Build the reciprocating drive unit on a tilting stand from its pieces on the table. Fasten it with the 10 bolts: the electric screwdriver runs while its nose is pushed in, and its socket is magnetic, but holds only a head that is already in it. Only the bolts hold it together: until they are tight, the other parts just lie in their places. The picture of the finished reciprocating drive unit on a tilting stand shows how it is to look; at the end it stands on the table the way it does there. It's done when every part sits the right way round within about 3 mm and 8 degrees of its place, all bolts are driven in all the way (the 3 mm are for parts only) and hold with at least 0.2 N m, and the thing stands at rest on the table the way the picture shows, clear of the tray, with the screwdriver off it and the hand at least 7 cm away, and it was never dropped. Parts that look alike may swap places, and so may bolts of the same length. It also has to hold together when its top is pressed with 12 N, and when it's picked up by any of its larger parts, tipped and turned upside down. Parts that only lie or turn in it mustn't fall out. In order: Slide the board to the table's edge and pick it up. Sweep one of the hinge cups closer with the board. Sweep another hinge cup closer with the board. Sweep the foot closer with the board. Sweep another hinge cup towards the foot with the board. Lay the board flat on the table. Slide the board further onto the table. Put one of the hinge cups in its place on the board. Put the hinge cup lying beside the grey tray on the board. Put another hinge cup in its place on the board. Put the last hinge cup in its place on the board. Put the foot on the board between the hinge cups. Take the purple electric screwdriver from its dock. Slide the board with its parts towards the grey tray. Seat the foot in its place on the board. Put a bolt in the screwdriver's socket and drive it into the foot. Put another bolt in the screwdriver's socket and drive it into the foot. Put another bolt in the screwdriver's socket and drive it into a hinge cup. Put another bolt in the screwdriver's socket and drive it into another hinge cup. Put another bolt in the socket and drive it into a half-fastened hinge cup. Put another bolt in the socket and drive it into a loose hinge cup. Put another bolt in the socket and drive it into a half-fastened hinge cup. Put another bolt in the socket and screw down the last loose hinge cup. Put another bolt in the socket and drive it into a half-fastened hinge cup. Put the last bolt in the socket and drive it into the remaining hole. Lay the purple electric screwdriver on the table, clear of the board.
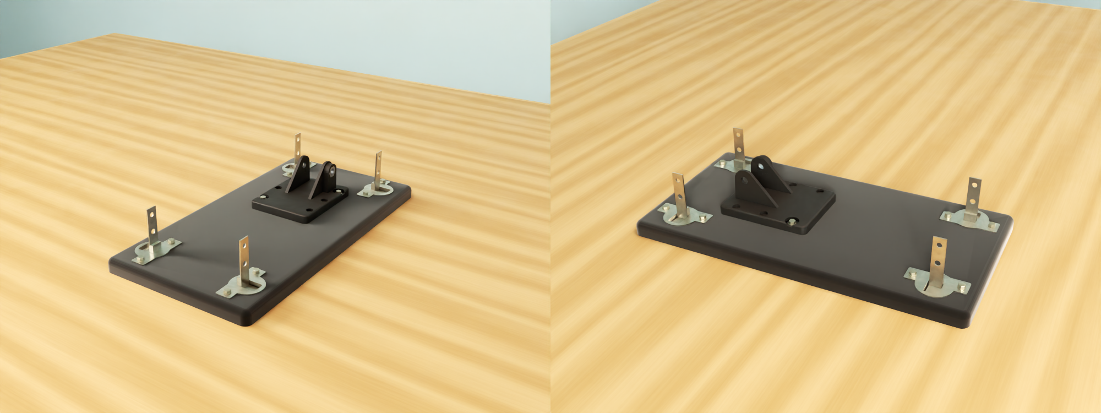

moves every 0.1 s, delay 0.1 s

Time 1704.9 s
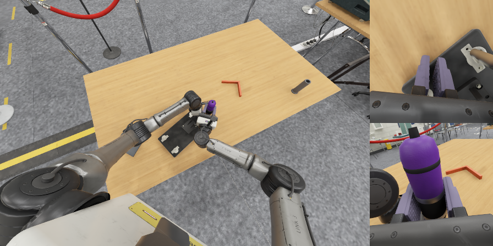C567 R530642329528496596596500472036e582619240 L523683337534594497490500400011e441640291 E529568

hold
hold
hold
hold
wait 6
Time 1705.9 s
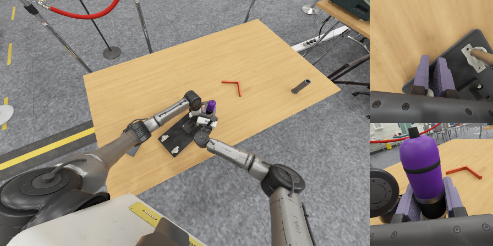C567 R530642329528496596596500472036e582619240 L523683337534594497490500400011e441640291 E529568

hold
hold
hold
hold
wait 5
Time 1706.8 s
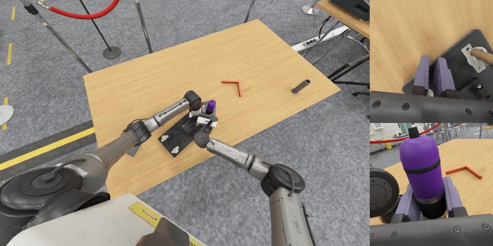C567 R530642329528496596596500472036e582619240 L523683337534594497490500400011e441640291 E529568

hold
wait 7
R500502500
R500503500
R500503499
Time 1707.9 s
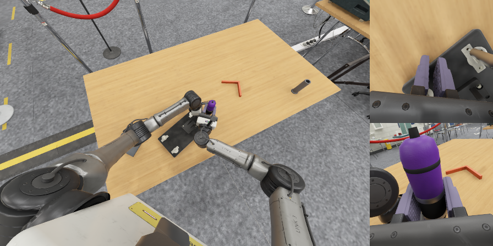C567 R530642329528496596596499472036e582619240 L523683337534594497490500400011e441640291 E529568

R501502500
R501502500
R501501500
R501501500
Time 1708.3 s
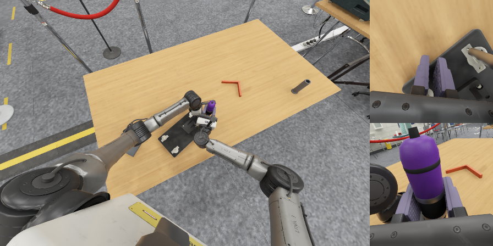C567 R530643329528496596596500472036e581620239 L523683337534594497490500400011e441640291 E529568

R501502500
R500502500
R500501501
hold
